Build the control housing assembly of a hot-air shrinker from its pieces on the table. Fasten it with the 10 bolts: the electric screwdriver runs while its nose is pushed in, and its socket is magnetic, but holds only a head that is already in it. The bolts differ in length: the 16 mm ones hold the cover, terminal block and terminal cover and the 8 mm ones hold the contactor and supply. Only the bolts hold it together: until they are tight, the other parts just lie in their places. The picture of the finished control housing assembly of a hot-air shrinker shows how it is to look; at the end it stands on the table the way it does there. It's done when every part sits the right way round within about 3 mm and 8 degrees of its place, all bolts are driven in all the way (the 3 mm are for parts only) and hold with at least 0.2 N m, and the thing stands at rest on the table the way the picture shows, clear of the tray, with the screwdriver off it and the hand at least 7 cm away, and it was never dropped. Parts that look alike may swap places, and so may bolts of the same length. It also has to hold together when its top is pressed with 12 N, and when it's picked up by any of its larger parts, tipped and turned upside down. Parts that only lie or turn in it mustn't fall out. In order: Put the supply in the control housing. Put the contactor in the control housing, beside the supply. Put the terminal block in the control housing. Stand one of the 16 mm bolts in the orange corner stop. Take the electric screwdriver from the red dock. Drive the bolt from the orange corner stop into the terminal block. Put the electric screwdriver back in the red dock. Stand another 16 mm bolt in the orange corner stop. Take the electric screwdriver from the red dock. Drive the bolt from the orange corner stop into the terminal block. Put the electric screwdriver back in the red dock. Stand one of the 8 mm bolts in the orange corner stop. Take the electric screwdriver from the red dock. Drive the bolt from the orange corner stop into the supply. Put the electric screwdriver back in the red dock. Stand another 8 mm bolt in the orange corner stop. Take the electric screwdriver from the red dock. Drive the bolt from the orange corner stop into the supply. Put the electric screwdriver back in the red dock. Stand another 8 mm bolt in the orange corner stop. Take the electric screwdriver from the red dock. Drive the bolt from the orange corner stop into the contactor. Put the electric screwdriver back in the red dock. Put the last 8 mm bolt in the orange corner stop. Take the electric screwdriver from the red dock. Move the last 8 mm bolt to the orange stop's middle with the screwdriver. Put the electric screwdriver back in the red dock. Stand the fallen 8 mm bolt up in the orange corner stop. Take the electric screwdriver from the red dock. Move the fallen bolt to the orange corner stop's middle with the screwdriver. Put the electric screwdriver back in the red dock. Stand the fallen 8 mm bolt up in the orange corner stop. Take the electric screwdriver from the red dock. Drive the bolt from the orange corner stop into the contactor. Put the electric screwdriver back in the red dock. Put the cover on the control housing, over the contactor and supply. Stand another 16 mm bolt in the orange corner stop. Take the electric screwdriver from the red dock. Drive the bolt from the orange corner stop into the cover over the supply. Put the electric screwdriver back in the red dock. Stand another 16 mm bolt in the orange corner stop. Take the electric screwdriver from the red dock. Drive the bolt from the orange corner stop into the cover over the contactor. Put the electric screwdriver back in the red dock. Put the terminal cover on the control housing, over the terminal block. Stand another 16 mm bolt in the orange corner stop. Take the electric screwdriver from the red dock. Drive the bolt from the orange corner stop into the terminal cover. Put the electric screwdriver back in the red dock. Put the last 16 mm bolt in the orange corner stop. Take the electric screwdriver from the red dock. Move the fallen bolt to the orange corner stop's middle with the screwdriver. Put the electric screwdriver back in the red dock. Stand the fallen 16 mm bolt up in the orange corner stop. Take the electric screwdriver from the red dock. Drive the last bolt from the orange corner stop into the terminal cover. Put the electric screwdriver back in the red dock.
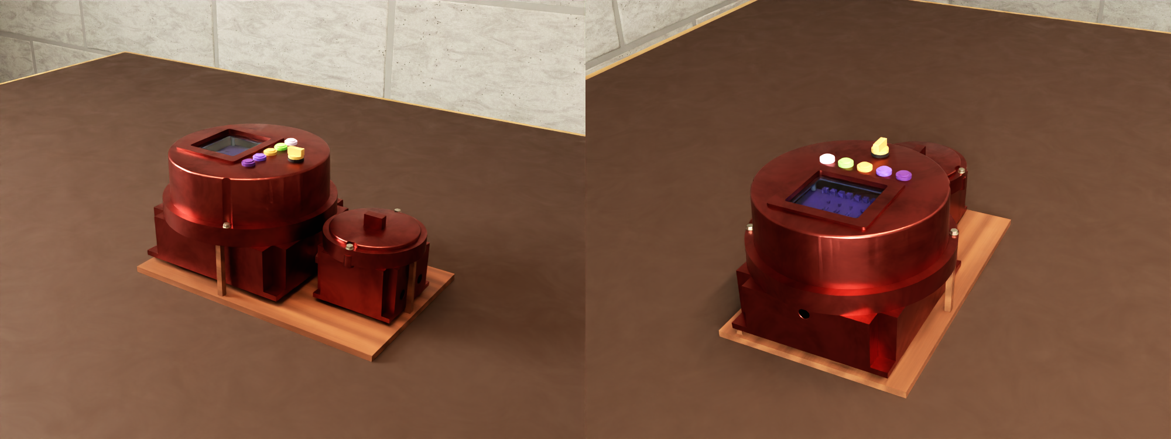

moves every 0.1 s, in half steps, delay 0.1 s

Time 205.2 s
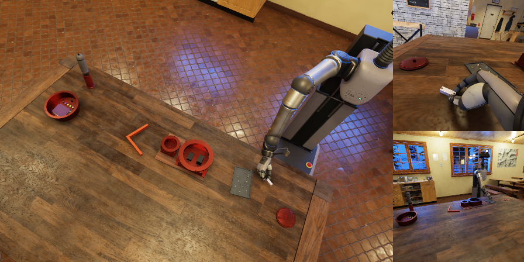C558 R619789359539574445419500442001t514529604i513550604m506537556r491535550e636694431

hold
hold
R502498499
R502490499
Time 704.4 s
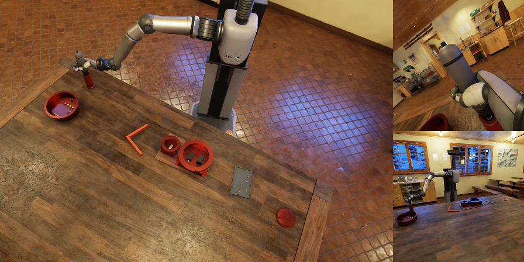C558 R367751488426515435434500575000t513538602i516546604m504546603r490543602e463692512

R506510501
R504510500
R504508500e499518510
R504508500
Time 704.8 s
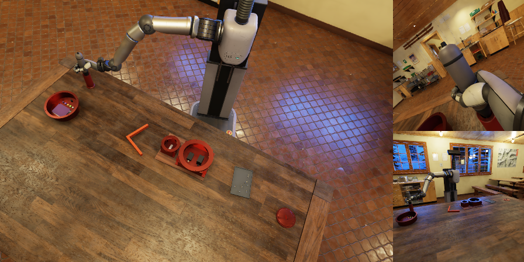C558 R367754488426515435434500575000t513538602i516546604m504546603r490543602e463694514

R503508498
R503510498
R504512500501500497500e504540549
R503494501502500499500e500500500
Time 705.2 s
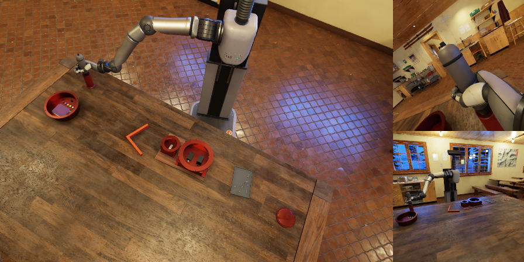C558 R367755488426515435434499575000t513538602i516546604m504546603r490543602e463698517

hold
hold
hold
R506494501
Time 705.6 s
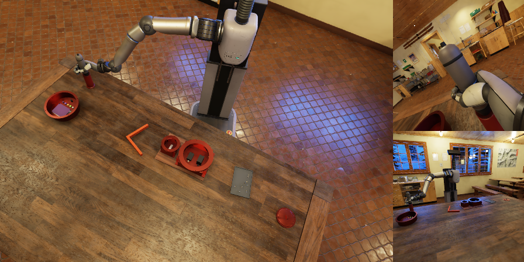C558 R367755488426515435434499575000t513538602i516546604m504546603r490543602e463697517

hold
hold
R503496501500500500500
hold
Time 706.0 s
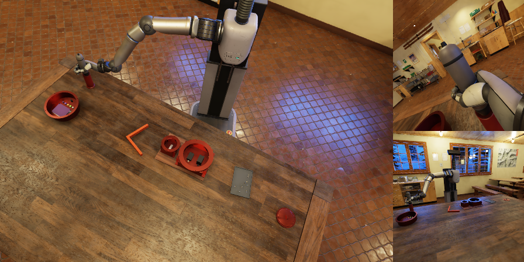C558 R367755488426515435434499575000t513538602i516546604m504546603r490543602e463697516

Rt502504499i500495498
Rt500501500i500499500
Rt500499500i500501500m500501500r500501500
Rt500498500i500502500m500503500r500503500
R504496500500500500500t500497500i500503500m500504500r500504500
Rt500493500i500506500m500506500r500508500
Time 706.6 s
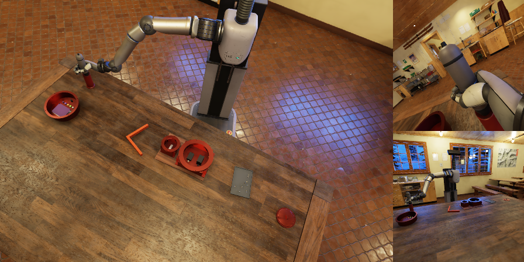C558 R367755488426515435434499575000t512536603i516548604m504547603r490544602e463697517

Rt500487501i500511500m500508501r500509500
R502498499t501486502i501511501m500508502r500508500
Rt500491502i501505501r500508500
Rt500496501i501500501m500503501
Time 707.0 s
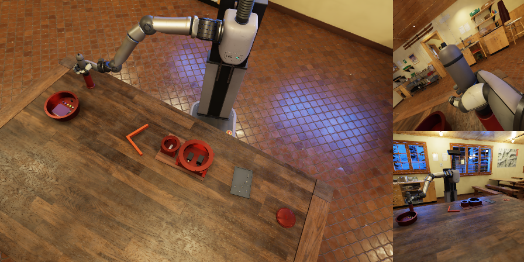C558 R368755488426515435434499575019t512525603i517558604m504555604r490553602e463697517

Rt500494500i500503500m500506500r500509500
Rt500490500i500509500m500511500r500511500
Rt500490500r500510500
hold
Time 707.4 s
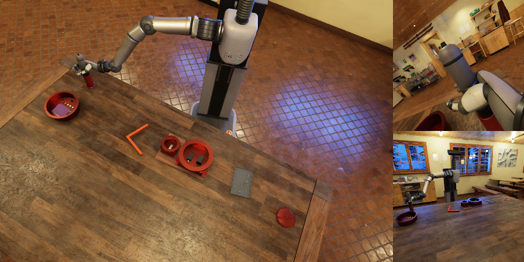C558 R367755488426515435434499575032t512517604i517562605m503562605r490563602e463698517

hold
hold
Rt500495500i500505500m500504500r500504500
Rt500487500i500513500m500512500r500512500
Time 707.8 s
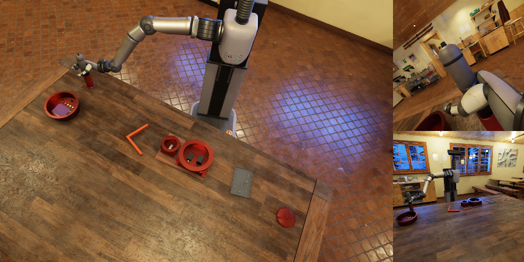C558 R367755488426515435434499575045t512510604i517568605m503568605r490569602e463698517

Rm500512500
hold
hold
hold
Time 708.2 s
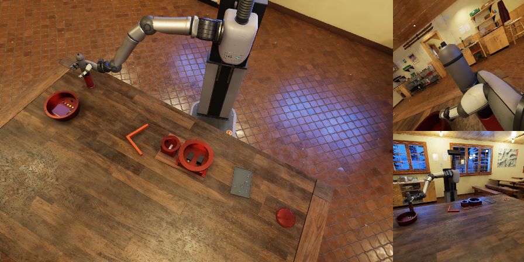C558 R367755488426515435434499575070t512498605i517581605m503580605r490580602e463698517

R507498503
R515498509
R529496520
R545496538
R557494554
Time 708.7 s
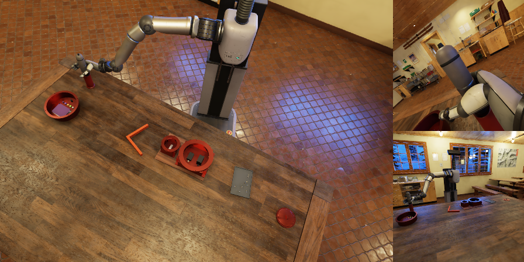C558 R369756489426515435434499575070t512498604i517581605m503581605r490580602e463695514

R565494563
R566494560
R554496549
R539498532
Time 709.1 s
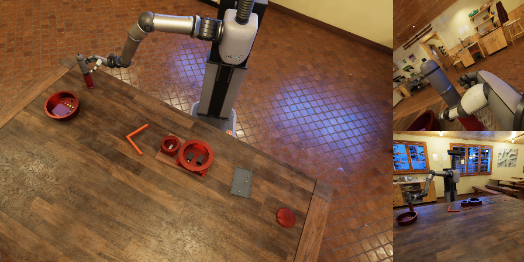C558 R380755499426515435434499575070t512498604i517581605m503581605r490580602e464686508

R522498517
hold
hold
hold
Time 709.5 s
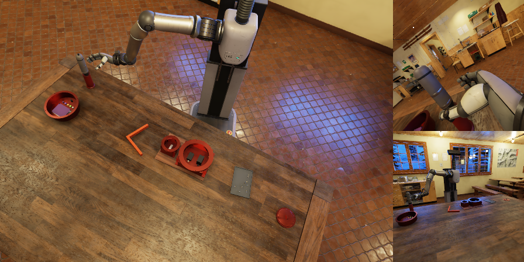C558 R385755504426515435434499575070t512498604i517581605m503581605r490580602e464684507

hold
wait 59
B501504500
B504510500
B507517500
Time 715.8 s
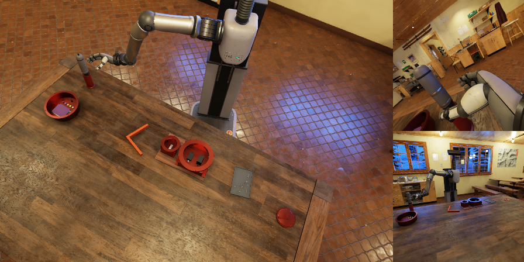C558 R386755503426515435434500575070t512498604i517581605m503581605r490580602e465684507

B509523500
B511530500
R502498499 B513536499
B515542499
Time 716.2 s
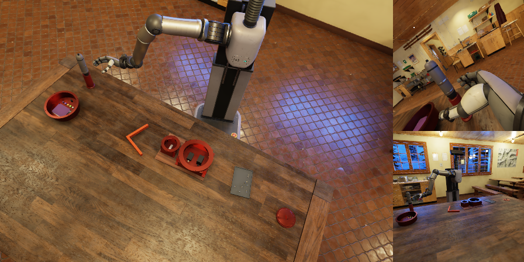C558 R396755497426515435434500575070t512498604i517581605m503581605r490580602e474684501

B517546500
B519551500
B521555500
B522559499
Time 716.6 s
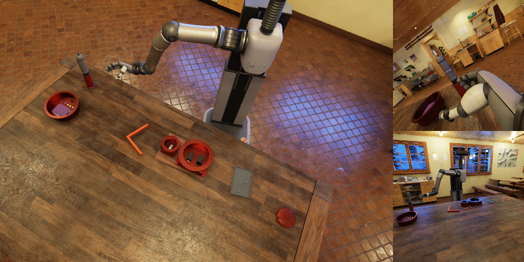C558 R416755487426515435434500575070t512498604i517581605m503581605r490580602e492684491

B523562499
B524565500
B525566500
B525567499
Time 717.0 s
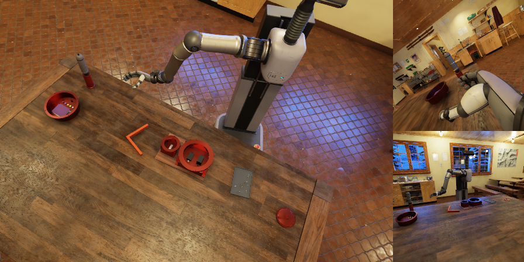C558 R438755475425515435434499575070t512498604i517581605m503581605r490580602e517684477

B525568499
B525568500
B525566500
B524564500
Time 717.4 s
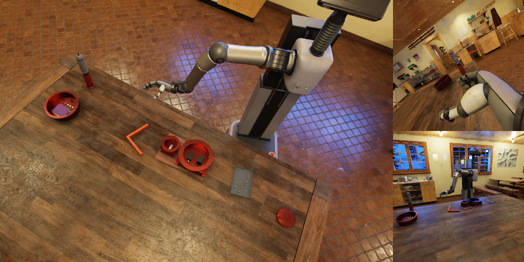C558 R469755457425515435434499575070t512498604i517581605m503581605r490580602e545684462

B523562499
B522560499
B521556500
B520552500
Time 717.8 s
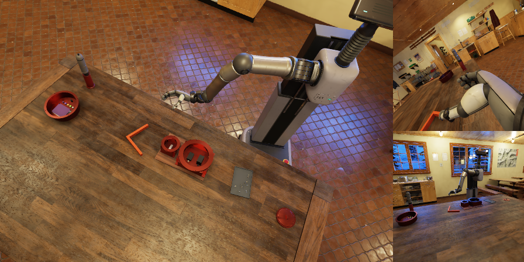C558 R494755444425515435434499576070t512498604i517581605m503581605r490580602e570685448

B518548500
B516543499
B513536499
B511530500
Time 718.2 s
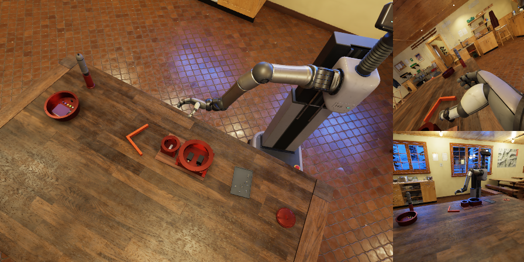C558 R513755433425515435435499576070t512498604i517581605m503581605r490580602e590685437

B509525500
B507518500
B504511500
B502505500
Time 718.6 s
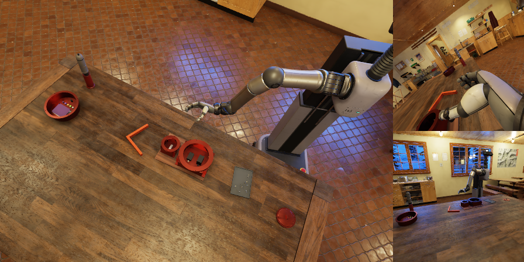C558 R522755428425515435435499576070t512498604i517581605m503581605r490580602e600685431

hold
hold
hold
hold
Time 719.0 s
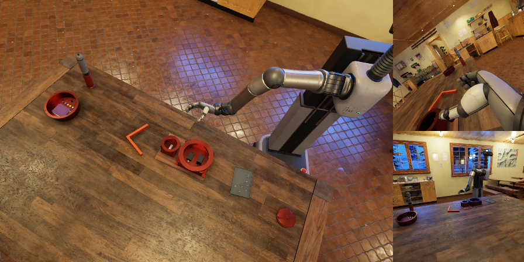C558 R522755428425515435435500576070t512498604i517581605m503581605r490580602e601685431

hold
hold
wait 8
Rt500499500i499502500m500491499r500497500
Rt500496500i497505500m500473490r500481497
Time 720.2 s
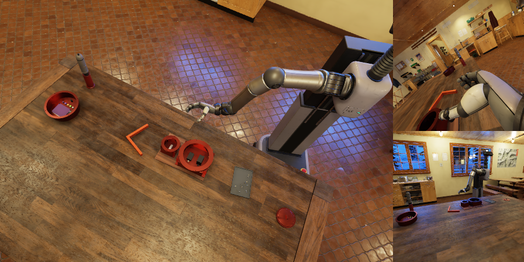C558 R522755428425515435435499576070t512498604i517581605m503580605r490580602e601684431

Rt500493499i496507499m501460471r501460480
Rt500493499i496506499m502468464r502458461
Rm502483469r500474459
hold
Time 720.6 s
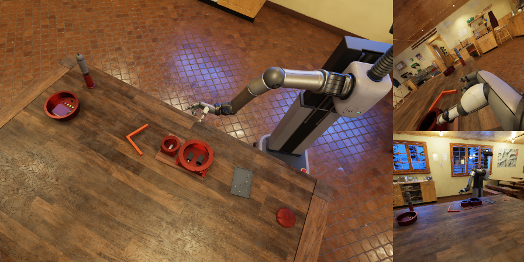C558 R522755428425515435435499576061t512490603i513588604m505539574r490536574e601684431

Rr501499492
Rm500499497r501500497
hold
hold
Rr500500499
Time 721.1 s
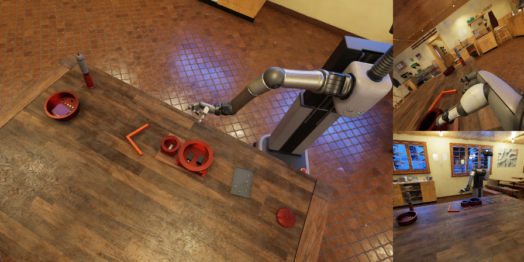C558 R522755428425515435435499576060t512489603i513588604m505536562r492534556e601684431

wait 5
R504498495503498501500t501509500i500493500
R510500489506494501500t501514496i500488494
R518502479510490501500t500516490i500488492
R525506468517484501500t500513487i500489487
R533508458524478501500t500511490i501490491
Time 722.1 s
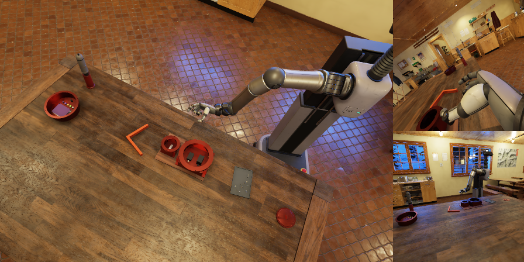C558 R523755426427517434432497574040t513503600i513575600m505536562r492534556e601684430

R540510451530474503500t501511495i501490495
R544512447531472504500t501510499i501490499
R547512443533470503500t501511500i501488500
R547514443533470503500i501489500
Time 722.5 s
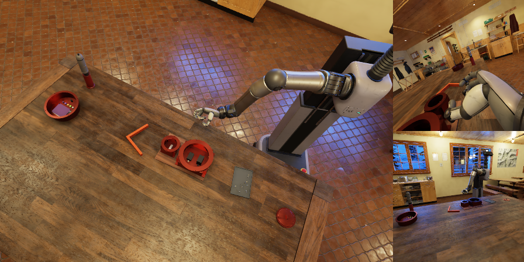C558 R530758418437528427423485562021t514516591i514563592m505536562r492534556e602683426

R549514442533468503500i501495500
R549514442533468503500t500504500i500496500
R549512439533470503500t500499499i501498499
R546510438533470503500t500502497i502491496m500500498r500500498
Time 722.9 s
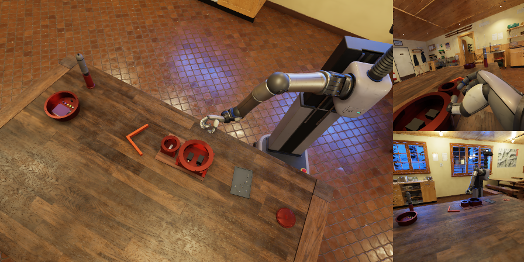C558 R538761407451542424413473541008t514525591i515554592m505536562r492534556e603682421

R547510440533470503500t501509494i503486492m500500497
R546512441533470503500t502513494i503486492r500500497
R547514440533470503500t501510496i501494497m500500497
R546514438533470503500t500496504i498510506m500500502r500500502
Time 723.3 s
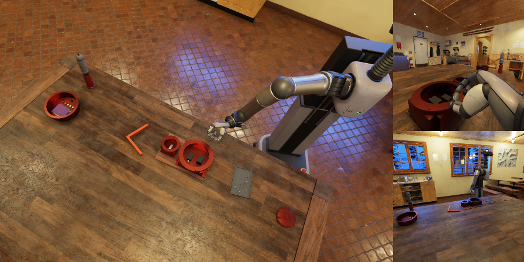C558 R547764396464557426408465518000t515531587i517541586m505536560r492534554e606680413

R547514440533470503500m500500502
R547514440533470503500i498509504
R549514439534470502500m500500502
R549514439533470501500
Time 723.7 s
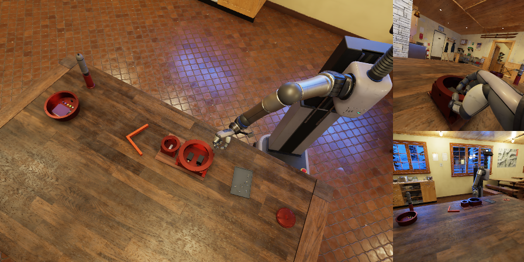C558 R555767386476571434408462494002t515528590i515550591m506536561r492534555e611679404

R551514438532470502500
R549514439533470503500
R551514438533470503500m500501500
R548514437533470503500
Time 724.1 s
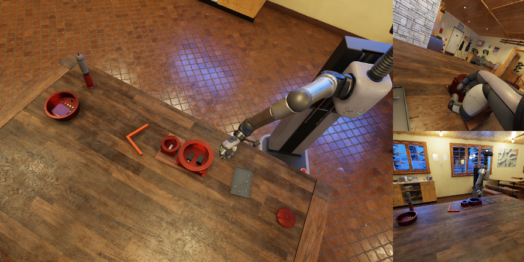C558 R564770375487583446411466469004t515527591i515552591m506536562r492534556e617677395

R548514437533470503500
R548514437533470503500
R549514439533470503500
R549516439533470503500
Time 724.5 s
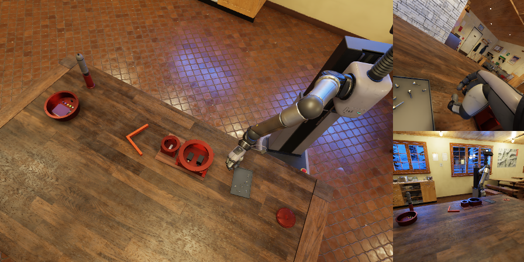C558 R572774364494592462420473447005t515527591i515552591m506537562r492534556e626675387

R549514439533470503500
R547514440533470503500
R549514442533470503500
R543518448528474504500e534508479
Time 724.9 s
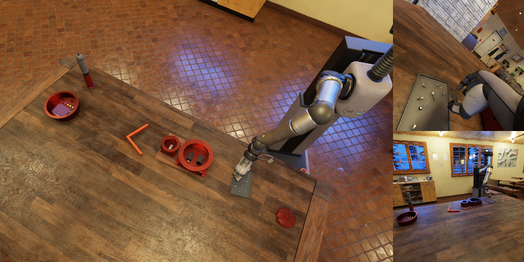C558 R580777353498598481432485428005t515527591i515552591m506537562r492534556e634675381

R536524459523480502500
R524530474514488500500
R513534487
R505530497
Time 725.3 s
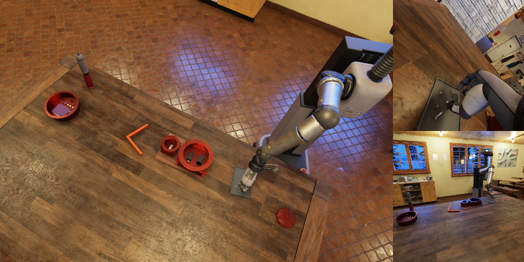C558 R587781345498600496443496418005t515527591i515552591m506537562r492534556e638677378

hold
hold
hold
hold
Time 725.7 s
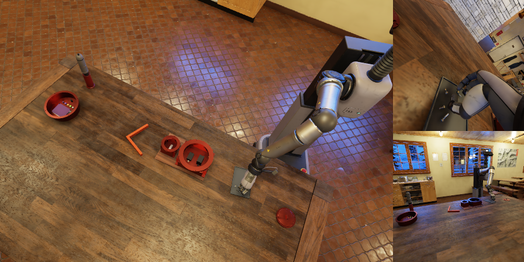C558 R587785345499600497443497418005t515527591i515552591m506537562r492534556e638681377

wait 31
R504500500
R506502499
R510506496
R510506496
R510506496
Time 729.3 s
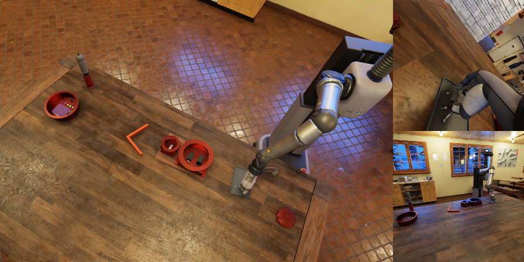C558 R588786344499600497443497418005t515527591i515552591m506537562r492534556e638681377

R510506496
R510508496
R510508496
R506508499
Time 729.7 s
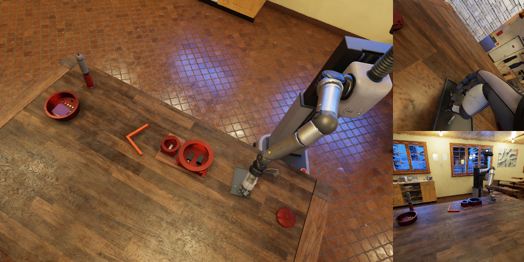C558 R589788343499600497443497418005t515527591i515552591m506537562r492534556e639683376

R504508500
R501508502
R501506502
R501506502
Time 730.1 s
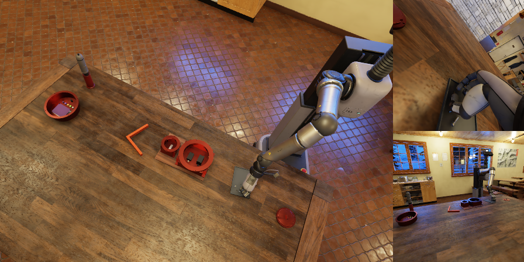C558 R590790343499600497443497418005t515527591i515552591m506537562r492534556e640684375

R503504501
R503504501
R503504501
hold
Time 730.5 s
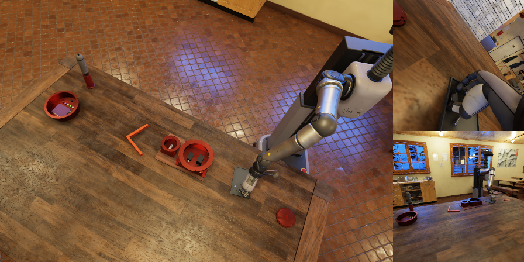C558 R590791343499600497443497418005t515527591i515552591m506537562r492534556e640685375

R501502502
hold
R500498500t499500500
hold
Rt499499501
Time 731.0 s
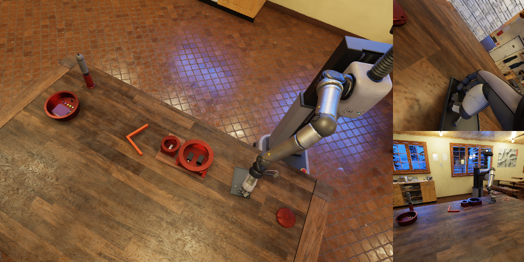C558 R590791343499600497443497418004t515527590i515552591m506537562r492534556e640686375

R503498501
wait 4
Rt501501500i500499500
R501500502t501504499i501497499m500500498r500500498
Rt501504498i501496498m500500497
Rt501504498i501496498r500500497
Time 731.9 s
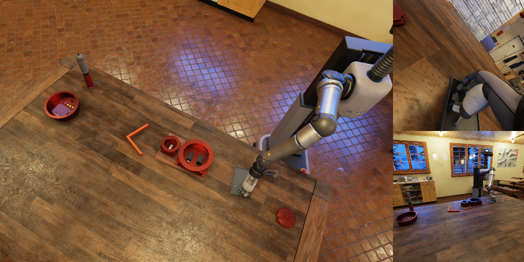C558 R590791343499600497443497418002t515529590i515550591m506537561r492534555e640686375

Rt500503499i500497499m500500497
Rm500500497r500500498
R503500501r500500498
Rt500502500i500498500m500500497r500500498
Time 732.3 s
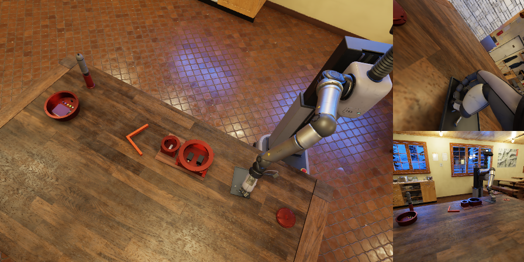C558 R590791343499600497443497418000t515532589i516547590m506537557r492534552e640686375

Rt500497502i500502502m500500505r500500504
hold
Rt500496502
Rt500497502i499502502
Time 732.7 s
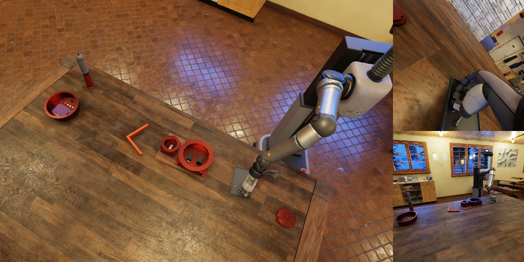C558 R590791343499600497443496418000t515532590i516548591m506537561r492534555e640686375

Rt500497502
R501500502i499502502
hold
Rt499497501i499502501
Rt500504500i501496500
hold
Rt500505500i501495500
Rt500504500i500497500
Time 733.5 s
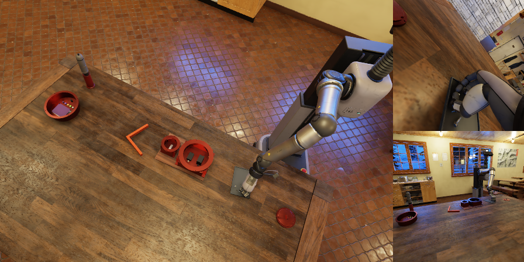C558 R590791343499600497443496418000t515532590i516546591m506537562r492534555e640686375

Rt500500499i500499500
Rt500502498i500497498m500500499r500500498
Rm500500497
R501500502t501504498i501496498r500500497
